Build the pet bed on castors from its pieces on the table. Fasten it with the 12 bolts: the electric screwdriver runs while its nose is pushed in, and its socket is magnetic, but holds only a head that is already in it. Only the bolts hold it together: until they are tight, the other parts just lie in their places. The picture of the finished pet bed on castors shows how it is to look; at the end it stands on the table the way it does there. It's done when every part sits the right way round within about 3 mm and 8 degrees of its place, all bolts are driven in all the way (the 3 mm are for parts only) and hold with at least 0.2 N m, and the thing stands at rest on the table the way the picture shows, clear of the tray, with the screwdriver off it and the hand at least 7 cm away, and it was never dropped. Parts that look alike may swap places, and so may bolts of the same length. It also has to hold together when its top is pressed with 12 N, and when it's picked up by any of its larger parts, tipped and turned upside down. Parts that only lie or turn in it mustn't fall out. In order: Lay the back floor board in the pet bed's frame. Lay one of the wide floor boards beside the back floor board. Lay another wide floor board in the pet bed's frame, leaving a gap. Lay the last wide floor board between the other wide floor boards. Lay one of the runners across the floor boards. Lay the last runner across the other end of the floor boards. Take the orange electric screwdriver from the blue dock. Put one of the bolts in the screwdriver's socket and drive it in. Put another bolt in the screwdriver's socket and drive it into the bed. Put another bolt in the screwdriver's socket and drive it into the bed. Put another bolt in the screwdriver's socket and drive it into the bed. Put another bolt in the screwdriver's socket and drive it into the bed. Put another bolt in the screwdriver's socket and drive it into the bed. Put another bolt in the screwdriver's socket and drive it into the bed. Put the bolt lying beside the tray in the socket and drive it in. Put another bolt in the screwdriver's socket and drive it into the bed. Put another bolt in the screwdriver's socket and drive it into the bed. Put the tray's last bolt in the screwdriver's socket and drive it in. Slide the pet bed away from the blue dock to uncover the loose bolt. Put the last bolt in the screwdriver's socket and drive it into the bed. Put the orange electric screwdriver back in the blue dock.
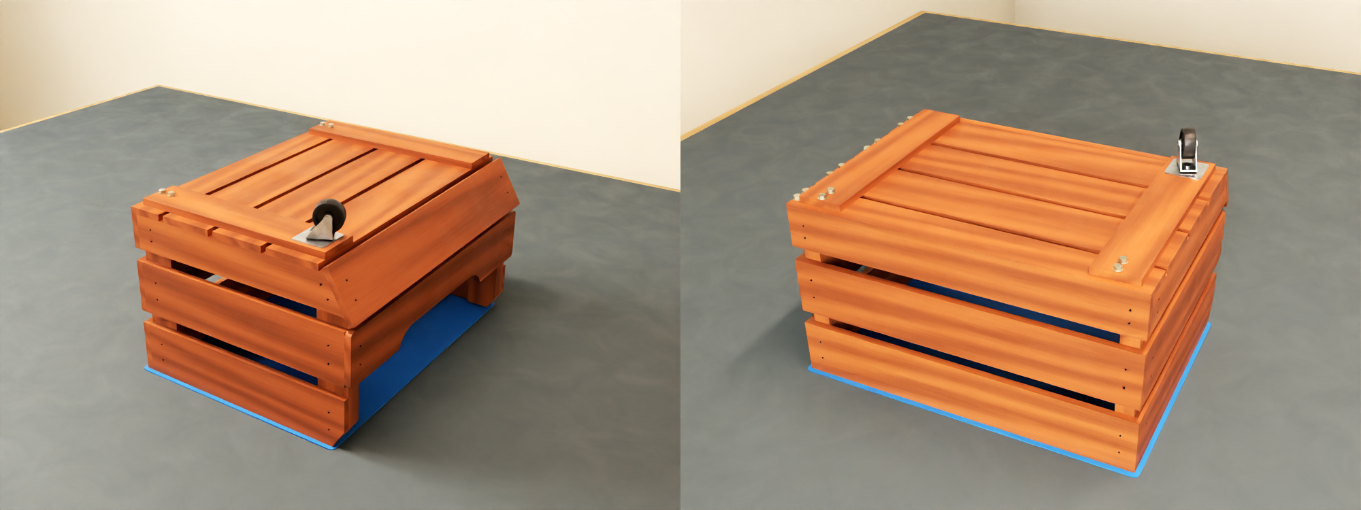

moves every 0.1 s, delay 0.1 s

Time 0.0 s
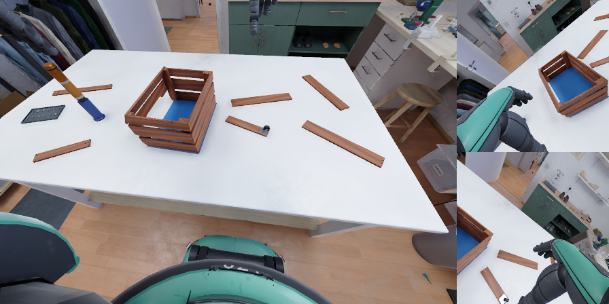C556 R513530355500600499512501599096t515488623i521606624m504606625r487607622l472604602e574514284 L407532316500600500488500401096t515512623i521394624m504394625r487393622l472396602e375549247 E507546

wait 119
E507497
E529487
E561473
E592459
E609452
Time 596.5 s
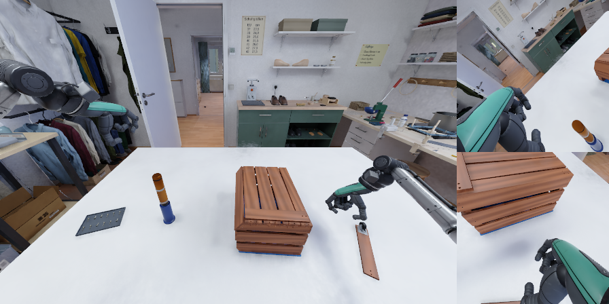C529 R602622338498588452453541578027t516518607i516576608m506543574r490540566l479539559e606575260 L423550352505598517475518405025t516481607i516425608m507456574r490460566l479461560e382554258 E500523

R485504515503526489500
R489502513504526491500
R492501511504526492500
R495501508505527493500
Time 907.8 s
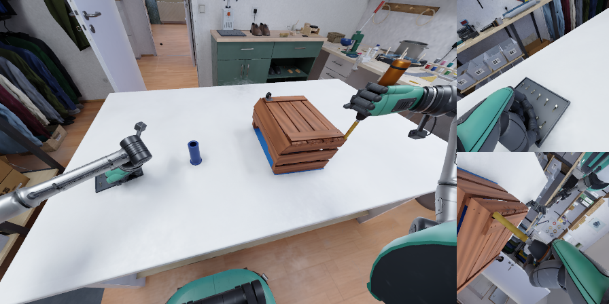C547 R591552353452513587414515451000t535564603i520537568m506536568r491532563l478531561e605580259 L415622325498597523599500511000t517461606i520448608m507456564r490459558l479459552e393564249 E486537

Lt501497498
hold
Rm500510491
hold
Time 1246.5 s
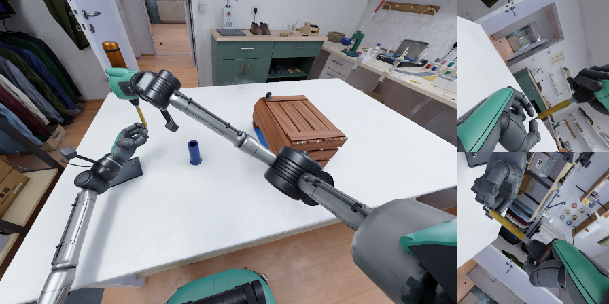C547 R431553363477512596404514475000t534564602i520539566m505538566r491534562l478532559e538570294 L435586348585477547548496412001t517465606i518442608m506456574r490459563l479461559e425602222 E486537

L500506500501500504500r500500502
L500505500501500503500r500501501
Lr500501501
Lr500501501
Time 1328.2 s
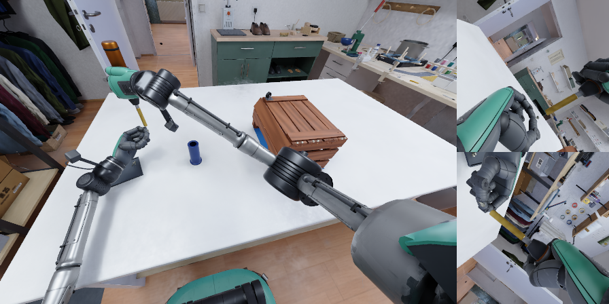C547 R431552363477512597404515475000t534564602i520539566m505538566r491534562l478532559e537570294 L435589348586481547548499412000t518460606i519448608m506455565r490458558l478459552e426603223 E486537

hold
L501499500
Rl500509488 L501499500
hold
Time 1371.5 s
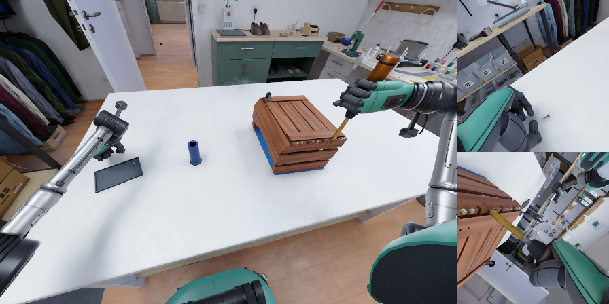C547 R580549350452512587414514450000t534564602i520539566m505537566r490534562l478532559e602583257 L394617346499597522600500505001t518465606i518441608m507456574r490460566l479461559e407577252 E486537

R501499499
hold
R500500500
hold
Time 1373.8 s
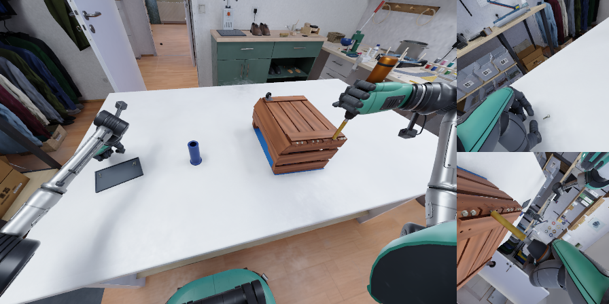C547 R580550351452513587414514450000t534564602i520539566m505537566r491534562l478532559e602583257 L394617346499597522600500505001t518465606i518441608m507456574r490460566l479461559e408577252 E486537

R500503501
hold
Ri500508491
hold
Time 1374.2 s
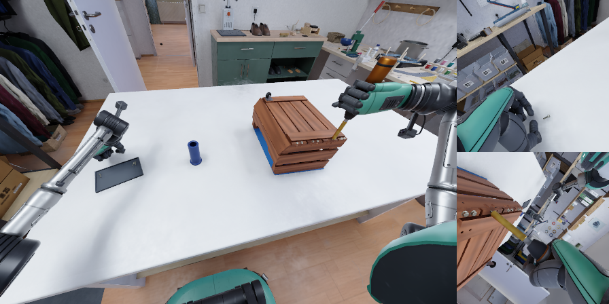C547 R580551351452513587414514450000t534564602i520539566m505537566r491534562l478532559e602583257 L394617346499597522600500505001t518465606i518441608m507456574r490460566l479461559e408578252 E486537

hold
hold
hold
hold
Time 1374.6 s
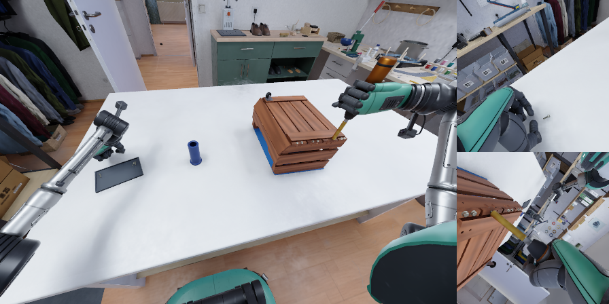C547 R580551351452513587414514450000t534564602i520539566m505538566r491534562l478532559e602583257 L394617346499597522600500505001t518465606i518441608m507456574r490460566l479461559e408578252 E486537

hold
hold
hold
hold
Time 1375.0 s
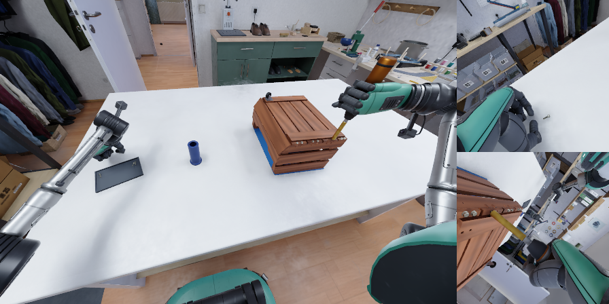C547 R580551351452513587414514450000t534564602i520539566m505538566r491534562l478532559e602583257 L394617346499597522600500505001t518465606i518441608m507456574r490460566l479461559e408578252 E486537

Rr498510493
hold
hold
L500501501
R500503500 L500503503500501500500
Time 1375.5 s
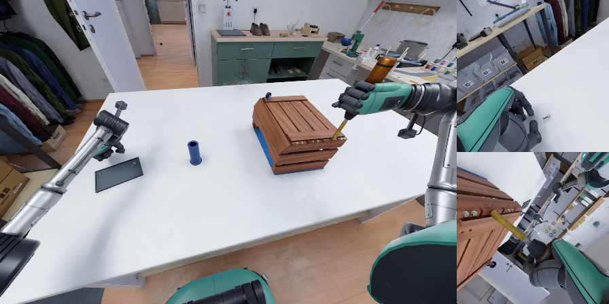C547 R580551351452513587414514450000t534564602i520539566m505537566r490534562l478532559e602583257 L394617346499597522600500505001t518465606i518441608m507456574r490460566l479461559e408577252 E486537

Rr499510493 L500505506500502500500
R500503501 L499507509500502500500
Ri501507491e500502497 L499508509500502500500
L499508508500502500500
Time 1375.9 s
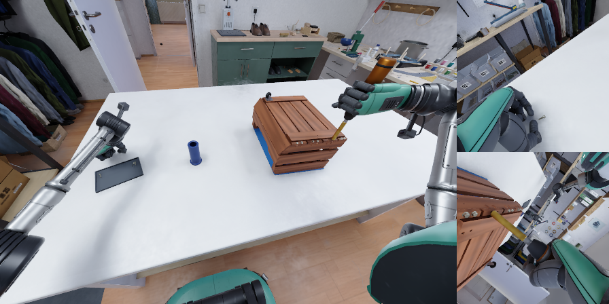C547 R580551351452513587414514450000t534564602i520539566m505537566r490534562l478532559e602583257 L393620349500597522600500503001t518465606i518441608m507456574r490460566l479461559e409577254 E486537

R500503501 L499506506
L500505504
R500503501 L501505501
R500504501 L500505500
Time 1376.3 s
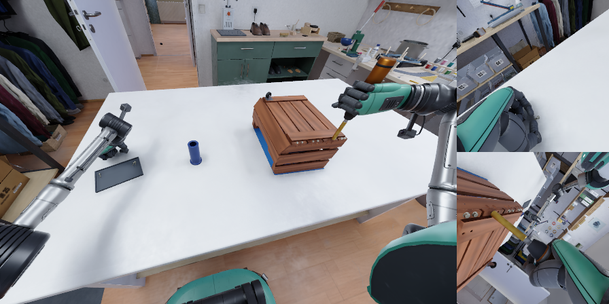C547 R580551351452513587414514450000t534564602i520539566m505537566r490534562l478532559e603583257 L393622351500598522600500502001t518465606i518441608m507456574r490460566l479461559e410577255 E486537

hold
L500501500
R501504501
hold
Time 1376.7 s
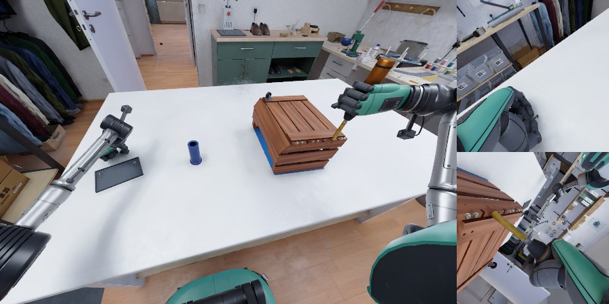C547 R580551351452514587414514450000t534564602i520539566m505538566r490534562l478532559e603583257 L393623351500597522600500502001t518465606i518441608m507456574r490460566l479461559e411577255 E486537

hold
R500504501
hold
hold
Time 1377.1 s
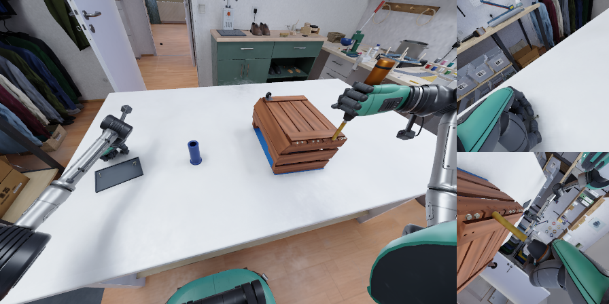C547 R580552351452514587414514450000t534564602i520539566m505537566r490534562l478532559e603583257 L393623350500597522600500502001t518465606i518441608m507456574r490460566l479461559e411577255 E486537

R500504501
hold
Rr499510492
R500504501501501501500l501508489
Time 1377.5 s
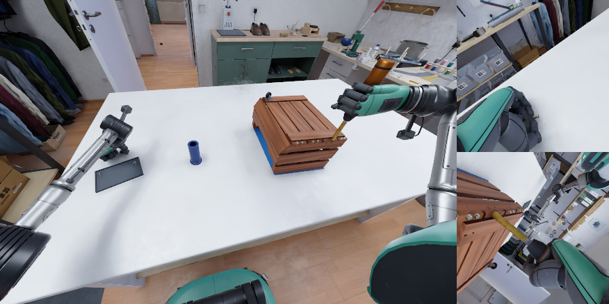C547 R580552351452514586415514450000t534564602i520539566m505538566r490534562l478532559e603583257 L393623350500597522600500502001t518465606i518441608m507456574r490460566l479461559e411577255 E486537

hold
hold
hold
hold
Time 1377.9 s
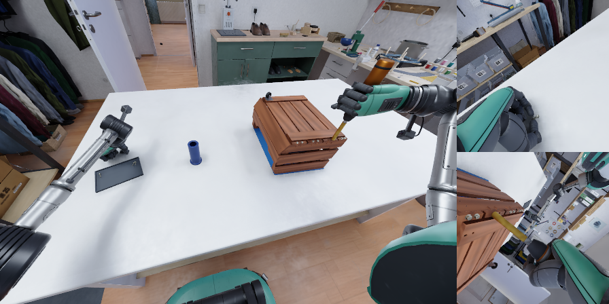C547 R580552351452514587414515451000t534564602i520539566m505538566r491534562l478532559e603584257 L393623351500597522600500502001t518465606i518441607m507456574r490460566l479461559e411577255 E486537

Rl500508489
hold
Rr500510493
hold
hold
hold
Rr499510493
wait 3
L500501501
hold
Rr498510492 Lt500501500
Lt500498499i500502499
L501501500t500496498i501504498m500500497r500500497l500500498
Ll501500497
Lm500500497r500500497
Rl500507488 L500500501t500503502i499497502m499500500r500500499l501500500
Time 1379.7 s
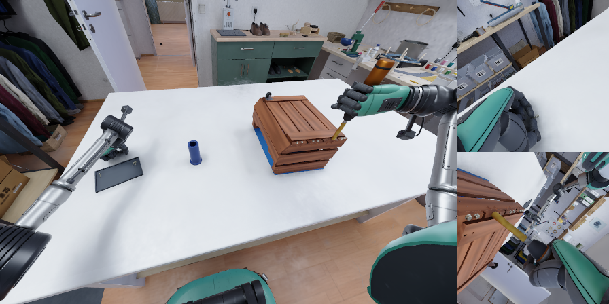C547 R580552351452514587414515451000t534564602i520539566m505538566r490534562l478532559e603584257 L393623350500597522600500502000t518462604i519444606m507456571r490460563l479461557e411577255 E486537

Rr499510493 Lm500500502r500500502l500500502
Lm500500502
L500501501m500500503r500500503l500500502
Lt499496501i500504501
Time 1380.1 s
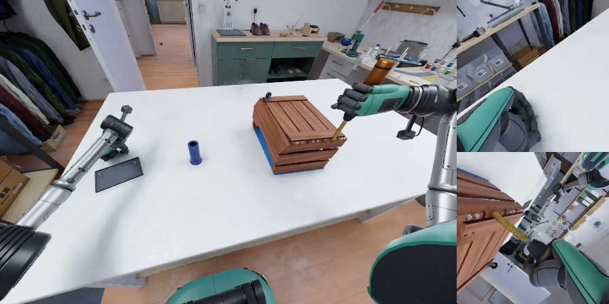C547 R580552351452514587414515451000t534564602i520539566m505537566r490534562l478532559e602584257 L393623351500597522600500502000t518464606i518442607m506457573r490460565l479461558e411577255 E486537

Lt500496501
hold
Lt500497500i501505500
Ri500508490 Lt500497500
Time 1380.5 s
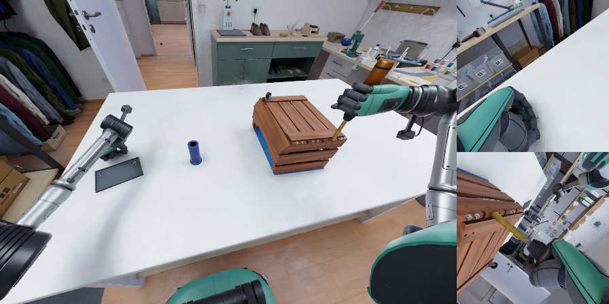C547 R580552351452514587414515451000t534564602i520539566m505537566r490534562l478532559e602584257 L393623351500597523600500502000t518460606i519446608m506457574r490460566l479461559e411577255 E486537

L501501500t500501500i500501500
Lt500498498i500502498m500500498r500500498l500500499
Li500503497m500500497r500500497l500500497
Rl501508489 Lt501496498i501504498m500500497
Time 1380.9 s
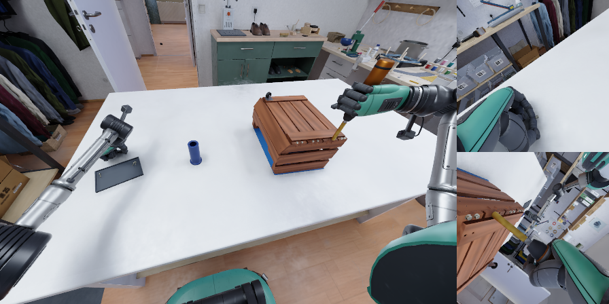C547 R580552351452514587414515451000t534564602i520539566m505537566r490534562l478532559e603584257 L393623351500597522600500502000t518460606i519447608m506457573r490460564l479461558e411577255 E486537

L500500501m500500497r500500497
Lm500500497r500500497l501499498
Lt500497498m500500497l501499498
Lm500500497r500500497l500499498
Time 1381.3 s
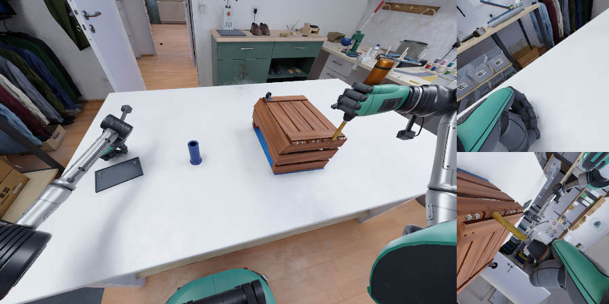C547 R580552351452514587414515451000t534564602i520539566m505537566r490534562l478532559e603584257 L393623351500597522600500502000t518460606i520447608m506456569r490460561l479460555e411577255 E486537

Lm500500497r500499497l500500498
Lt500496498m500500497l500500498
Ll500499498e517514498
Lm500499498r500499499
L501502499
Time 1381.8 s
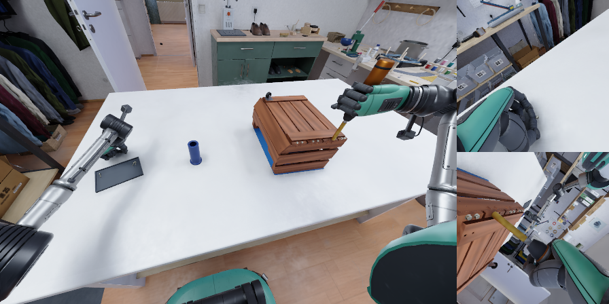C547 R580552351452514587414515451000t534564602i520539566m505537566r490534562l478532559e603584257 L393623351500597522600499501000t518460606i520447608m506456565r490459558l479459552e415580255 E486537

Rl500508489 Lr499499499
hold
Ri501507491r500510493
Lr500499500
hold
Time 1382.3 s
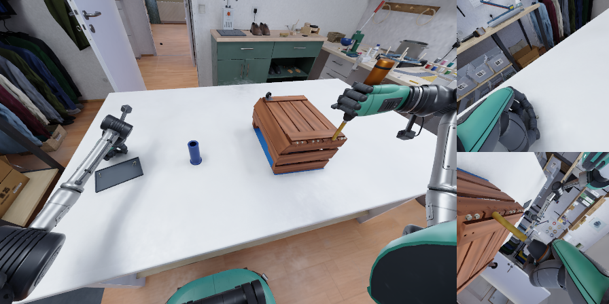C547 R580552351452514587414515451000t534564602i520539566m505537566r491534562l478532559e602584257 L393623351500597522600500502000t518460606i520447608m506455564r490458557l478458552e415580255 E486537

hold
hold
Rr499510493
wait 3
Rr498510493
hold
Lt501497499
hold
hold
Ri501508491
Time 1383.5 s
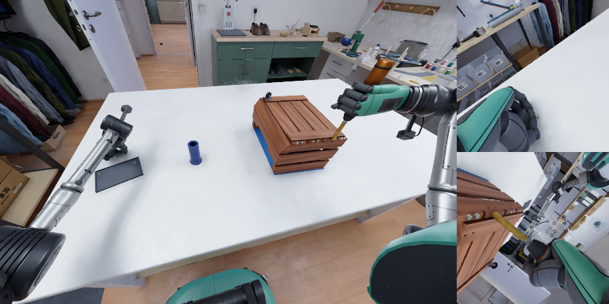C547 R580552351452514587414515451000t534564602i520539566m505537566r490534562l478532559e603584257 L393623351500597522600500502000t518460606i520447608m506455564r490458557l478458552e415580255 E486537

hold
hold
hold
hold
Rr499510492
hold
hold
Ri500508491
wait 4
R500503501
R500502501 L501499501
R501500500 L500496501
R501498499r500510493 L500490501
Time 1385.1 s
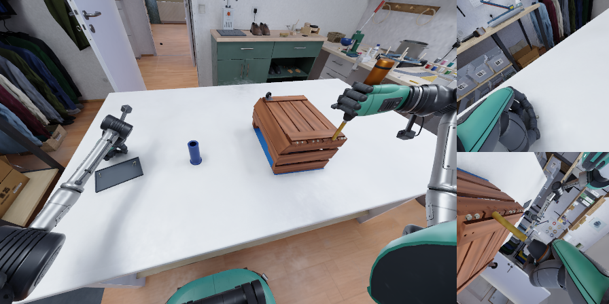C547 R580552351452514587414514451000t534564602i520539566m505537566r490534562l478532559e603583257 L393622351500597522600500502000t518460606i520447608m506455564r490458557l478458552e415580255 E486537

R501497499 L500483501501503499500
R501496498 L500475503501507497500
R501495498r499510493 L500470505501512494500
R501492499 L500466509502517490500
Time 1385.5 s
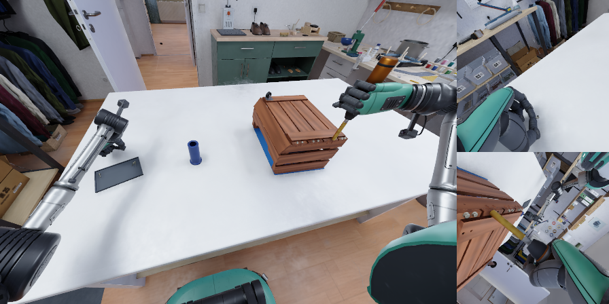C547 R580550350452513587414514451000t534565602i520539566m505538566r491534562l478532559e602584256 L393614352504597523600497495000t518460606i520447608m506455564r490458557l478458552e412579254 E486537

R499488499 L499465510503521488500
R494485499i501507490 L499464511504523488500
R486482500 L500464510506523490500
R475479502500501500500r498510493 L500464508508522492500e486489496
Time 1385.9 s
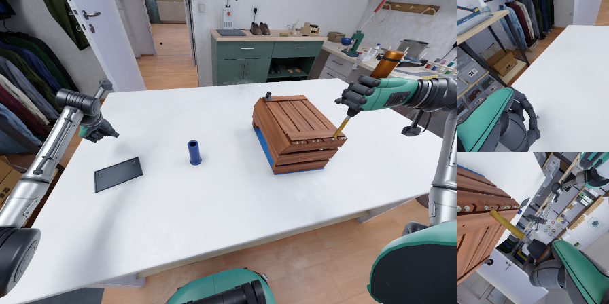C547 R579546350452512587414514451000t534565602i520539566m506538566r491534562l478532559e603582258 L394600356526594523592482465000t518460606i520447608m506455564r490458557l478458552e407574254 E486537

R465477502500502500500 L499465505510522494500
R459476502500503500500 L499465504512522495500
R456476502e502494509 L499466503514521496500
R455477503500502500500 L500466503515520496500
